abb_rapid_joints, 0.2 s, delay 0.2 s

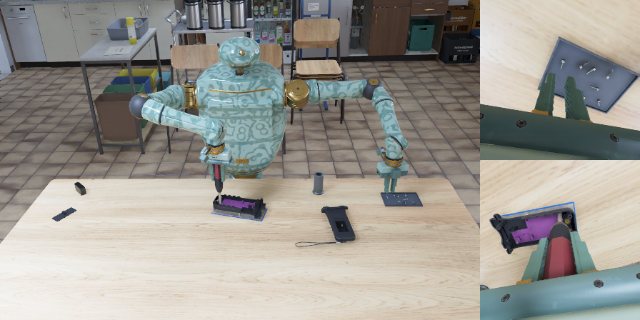R joints 117 26 -108 112 -105 89 -112, 434 -76 168, -3 1 -100, -20 -98 0, 30. L joints 58 98 -73 93 -106 74 165, 340 609 51, 0 0 -100, -18 98 0, 15. Torso joints 255. Base. Camera 1936 128 1078, -87 -7 -48, -6 100 -4
T_ROB_R: MoveAbsJ [117.0,25.6,-107.5,111.8,-105.2,89.4,-112.2], vmax, fine, tool0;
T_ROB_R: g_MoveTo 29.6;
T_ROB_L: MoveAbsJ [57.6,97.7,-73.5,92.7,-106.3,73.9,164.6], vmax, fine, tool0;
T_ROB_L: g_MoveTo 14.7;
Set_torso [254.8];
Set_base [0.0,0.0,0.0];

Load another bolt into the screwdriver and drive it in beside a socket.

T_ROB_R: MoveAbsJ [116.6,25.6,-107.8,111.8,-105.5,89.1,-112.1], vmax, fine, tool0;
T_ROB_R: g_MoveTo 0.0;
T_ROB_L: MoveAbsJ [57.6,97.7,-73.4,92.7,-106.3,74.0,164.6], vmax, fine, tool0;
Set_base [0.1,-0.1,0.0];
